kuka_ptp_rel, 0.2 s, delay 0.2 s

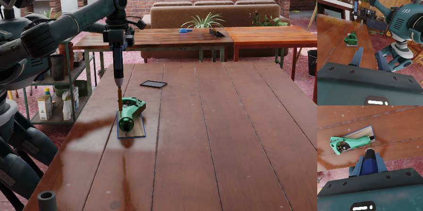R joints 113 43 -89 94 -72 105 -128, 456 -205 259, 0 -1 -100, 4 -100 1, 31. L joints 100 80 -114 78 -6 100 -105, 377 362 198, -17 -97 -14, -98 18 0, 40. Torso joints 275. Base. Camera 631 -1541 591, -3 94 -34, 100 2 -2

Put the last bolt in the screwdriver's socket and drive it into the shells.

R: PTP_REL {A1 -1.03, A2 0.40, A3 -0.28, A4 1.03, A5 -0.76, A6 -1.06, A7 0.33}
R: GRIP(0.0)
